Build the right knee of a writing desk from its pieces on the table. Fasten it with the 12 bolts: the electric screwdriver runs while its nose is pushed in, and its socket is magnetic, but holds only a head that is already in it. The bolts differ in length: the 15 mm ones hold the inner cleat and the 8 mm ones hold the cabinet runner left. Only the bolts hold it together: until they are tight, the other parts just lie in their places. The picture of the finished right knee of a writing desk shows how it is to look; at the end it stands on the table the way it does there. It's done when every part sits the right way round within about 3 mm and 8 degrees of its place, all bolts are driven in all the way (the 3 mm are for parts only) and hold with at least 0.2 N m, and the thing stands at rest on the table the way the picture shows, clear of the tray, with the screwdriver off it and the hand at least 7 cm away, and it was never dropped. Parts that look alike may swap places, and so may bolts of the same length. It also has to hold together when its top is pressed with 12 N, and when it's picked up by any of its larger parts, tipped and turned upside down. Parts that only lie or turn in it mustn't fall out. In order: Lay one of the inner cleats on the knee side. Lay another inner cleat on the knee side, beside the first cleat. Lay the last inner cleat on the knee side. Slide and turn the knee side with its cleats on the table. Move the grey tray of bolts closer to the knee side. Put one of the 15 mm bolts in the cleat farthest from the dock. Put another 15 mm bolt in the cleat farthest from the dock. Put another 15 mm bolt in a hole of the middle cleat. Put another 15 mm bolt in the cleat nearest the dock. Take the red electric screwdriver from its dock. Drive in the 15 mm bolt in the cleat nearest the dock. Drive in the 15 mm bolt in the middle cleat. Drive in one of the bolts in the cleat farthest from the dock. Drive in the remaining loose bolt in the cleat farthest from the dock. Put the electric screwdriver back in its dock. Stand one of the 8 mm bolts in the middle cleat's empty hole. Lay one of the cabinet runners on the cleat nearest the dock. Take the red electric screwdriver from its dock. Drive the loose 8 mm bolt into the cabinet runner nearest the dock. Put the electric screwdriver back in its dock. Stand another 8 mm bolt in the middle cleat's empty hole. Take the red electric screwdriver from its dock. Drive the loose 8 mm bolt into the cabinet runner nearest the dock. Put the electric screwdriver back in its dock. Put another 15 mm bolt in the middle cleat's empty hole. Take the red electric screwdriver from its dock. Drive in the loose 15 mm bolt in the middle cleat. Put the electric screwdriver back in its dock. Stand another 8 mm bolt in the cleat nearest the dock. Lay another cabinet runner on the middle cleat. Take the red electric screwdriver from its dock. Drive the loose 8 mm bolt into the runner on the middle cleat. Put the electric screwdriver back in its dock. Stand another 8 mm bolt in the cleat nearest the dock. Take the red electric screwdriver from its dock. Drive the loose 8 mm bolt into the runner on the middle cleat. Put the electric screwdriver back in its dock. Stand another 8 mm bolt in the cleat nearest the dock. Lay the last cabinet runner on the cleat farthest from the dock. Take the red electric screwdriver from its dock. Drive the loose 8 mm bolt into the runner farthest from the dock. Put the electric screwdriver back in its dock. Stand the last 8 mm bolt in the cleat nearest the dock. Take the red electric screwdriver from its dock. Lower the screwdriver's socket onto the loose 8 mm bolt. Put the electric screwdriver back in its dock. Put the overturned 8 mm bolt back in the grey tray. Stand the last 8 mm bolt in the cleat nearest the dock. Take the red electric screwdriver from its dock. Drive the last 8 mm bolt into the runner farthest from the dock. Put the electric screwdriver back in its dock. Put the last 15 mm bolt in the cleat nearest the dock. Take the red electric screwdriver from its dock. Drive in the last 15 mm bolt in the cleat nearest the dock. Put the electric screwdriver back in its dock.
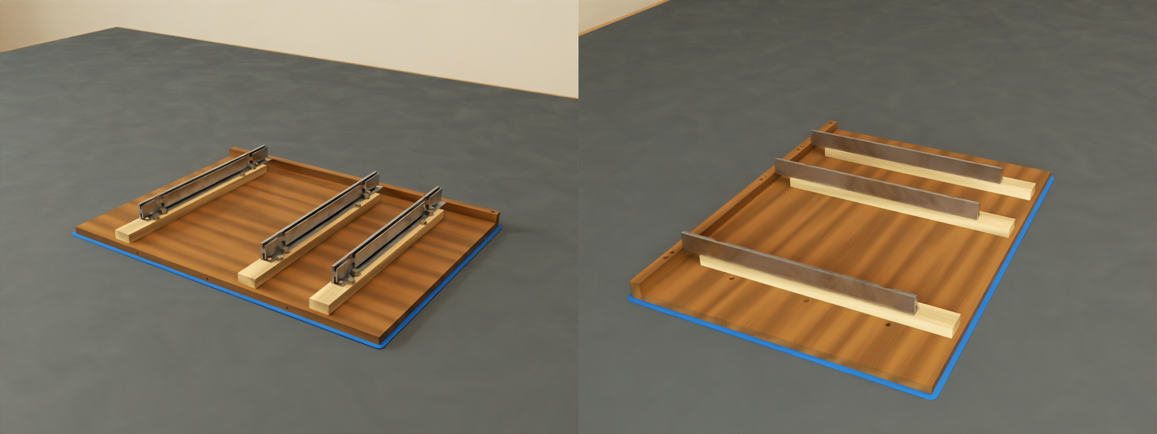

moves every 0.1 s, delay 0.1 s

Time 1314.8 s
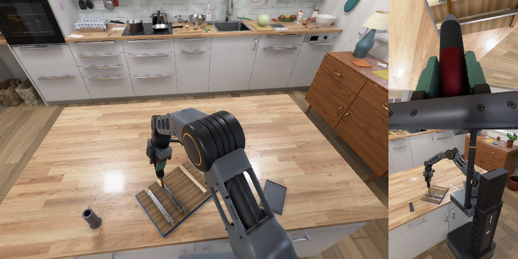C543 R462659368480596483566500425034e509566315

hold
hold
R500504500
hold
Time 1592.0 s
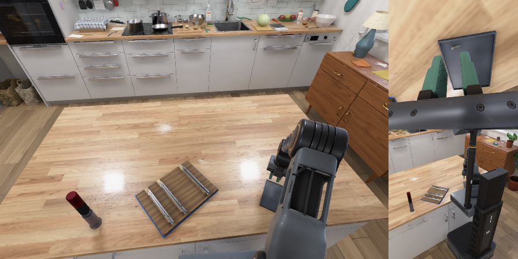C543 R594693376499600500588501453022e570580326

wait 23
R500503499
R499508496
R498515493
R498520491501500499500
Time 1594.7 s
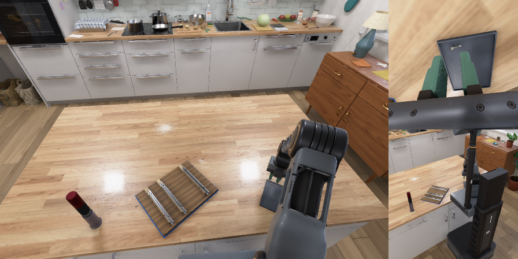C543 R594695375499600500588501453022e570581326

R498521490
R498519493
R499514497
R500510499
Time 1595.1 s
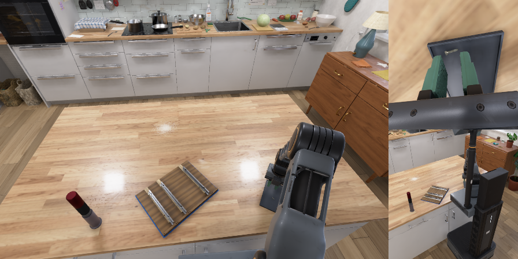C543 R593703372500600500588500453022e571584327

R500506500
hold
hold
hold
hold
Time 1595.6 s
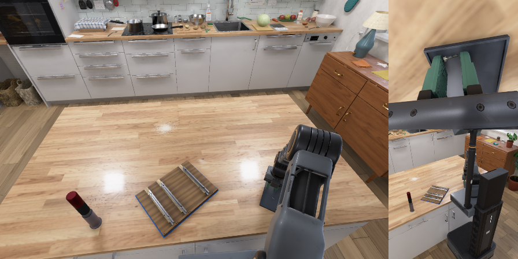C543 R593706371500600500588500453022e572587328

R500500500500500500497
hold
hold
R500500500500500500508
hold
R500500500500500500497
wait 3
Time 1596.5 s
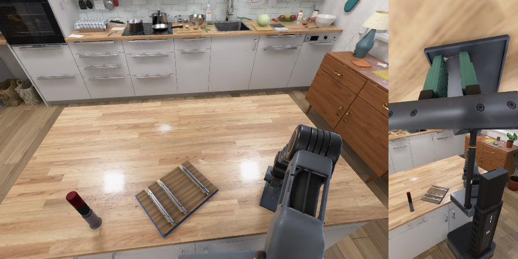C543 R593706371500600500588500453020e572587328

hold
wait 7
R499500498
R498500496
R498500496
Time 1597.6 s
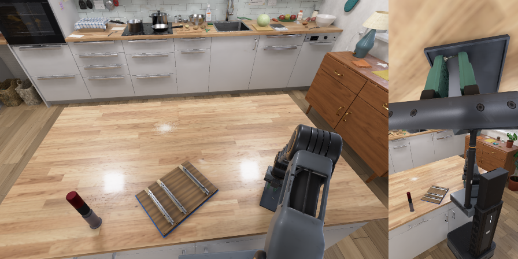C543 R593706371500600500588500453018e572586328

R499500496
R499500497
hold
hold
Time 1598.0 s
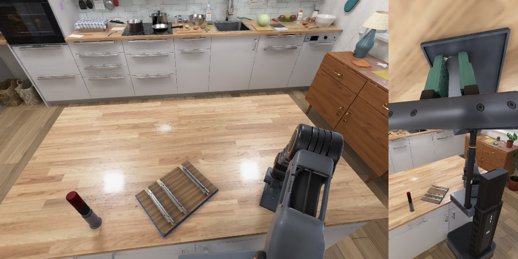C543 R592706370500600500588500453018e572585328

hold
hold
R500500500500500500505
hold
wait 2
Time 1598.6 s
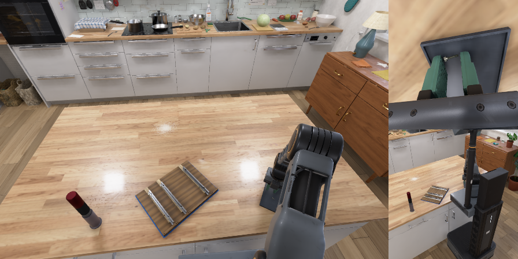C543 R592706370500600500588500453023e571585328

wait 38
R500499500
R499493500
R497487500499499500487
R494486499497497500500
R491490497495494499500
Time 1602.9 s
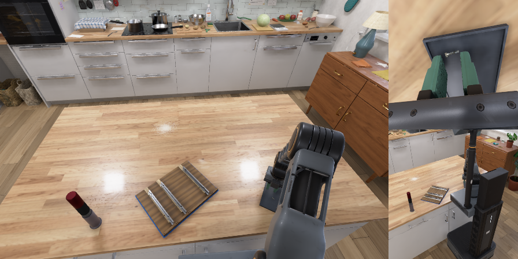C543 R592703370500600500589500454023e571583327

R491493496489487497500
R492496496483481496500
R494499496480478496500
R495499495479477496500
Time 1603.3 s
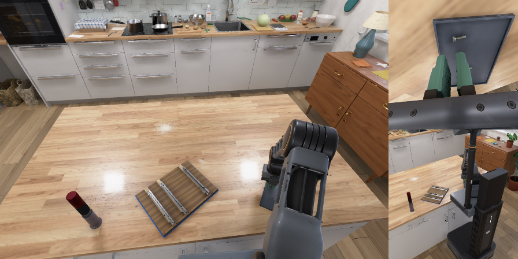C543 R588700368505599485595491471009e566583329

R496498495479477495500
R497497496479477495500
R498497496480477495500
R498498496480477495500
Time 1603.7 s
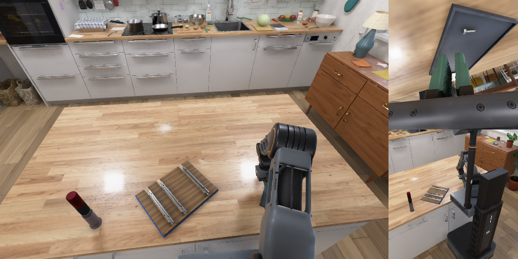C543 R586699366521589459598481510009e560590334

R497498497480477495500
R497498498479478495500
R497497499480478496500
R497498499480477496500
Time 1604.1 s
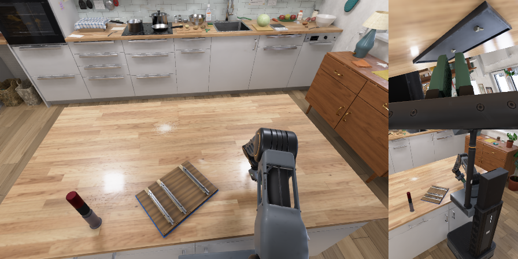C543 R585698365544572446586484548009e553597338

R496498499481478495500
R495498499483481496500
R493498499489487497500
R492500498495494499500
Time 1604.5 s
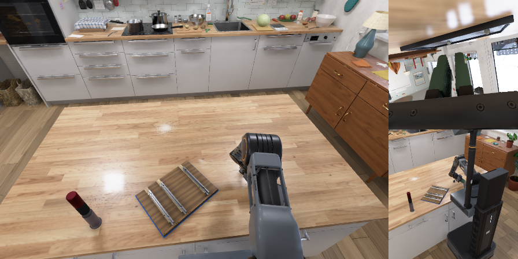C543 R584697364565553446565497576009e546603340

hold
R498500500
R499500500
hold
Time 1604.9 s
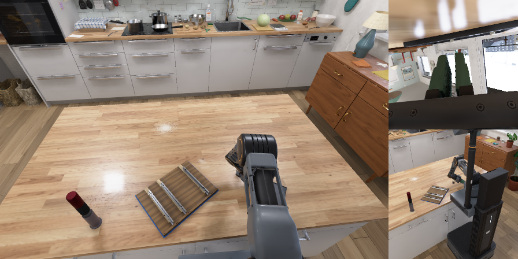C543 R581697364569550447561500579009e544604340

hold
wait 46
R501500499
R506501495
R513503490500499500500
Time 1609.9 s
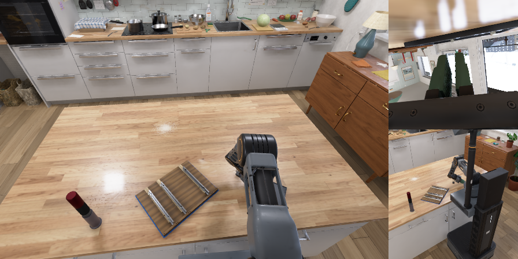C543 R582697364569550447561500579009e544603340

R519504485
R521504483500499499500
R518505487
R512507491
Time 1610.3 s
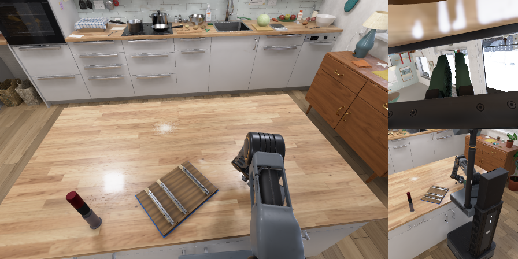C543 R590699357570549448560500580009e549602340

R506507495
R502505498
R500503500
hold
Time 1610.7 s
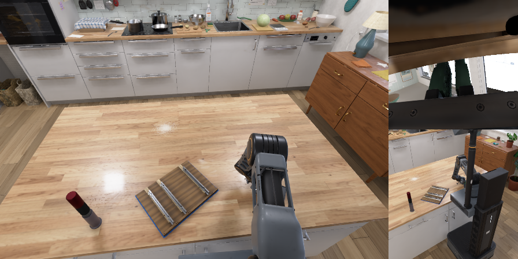C543 R592701356570549448560500580009e551603340

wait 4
R500501500
R500502500500500500490
hold
hold
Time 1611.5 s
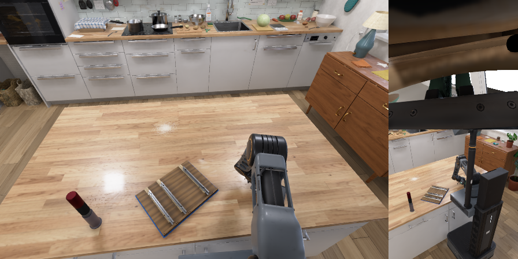C543 R592702356570549448560500580009e551604340

hold
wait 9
R500499500
R500492500
R499484500
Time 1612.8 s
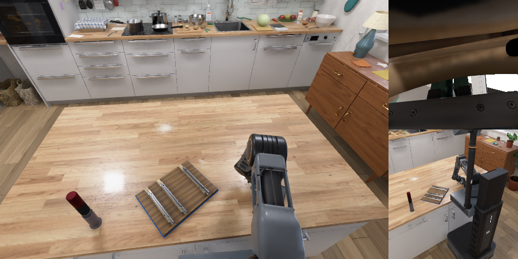C543 R592702356570549448560500580006e551604340

R492479499
R483478498502499500500
R470484496506499498500
R459494493510500496500
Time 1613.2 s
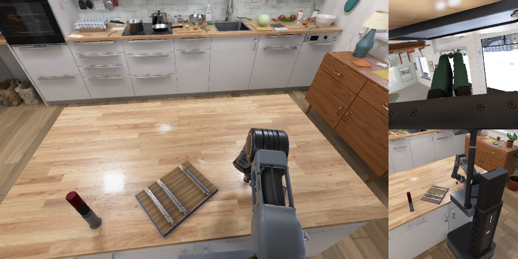C543 R588694355570550449559499581006e548595338

R453500491514501496500
R452501489517502496500
R451501489521505497500
R451500490524508498500
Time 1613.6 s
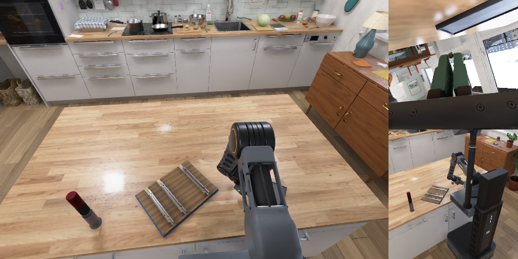C543 R569692351573555460559479578006e535588336

R449500491527510498500
R448500491528512499500
R449501491529515502500
R451502492529516504500
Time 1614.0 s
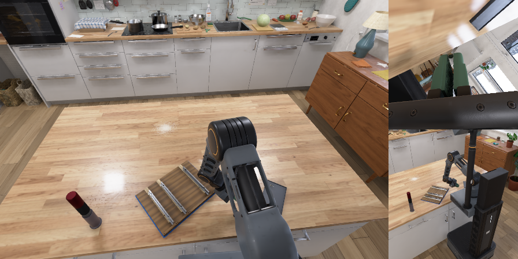C543 R547692347571565473567450555006e520581330

R452502492528518505500
R450501492528519506500
R450501493526520507500
R450501493525521509500
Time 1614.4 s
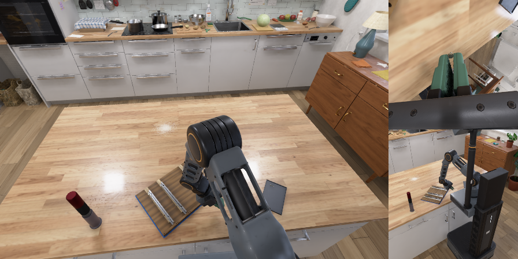C543 R526692343562578487579440511006e509575322

R449500492524522511500
R447499490523523513500
R448499491520522514500
R450499492518522514500
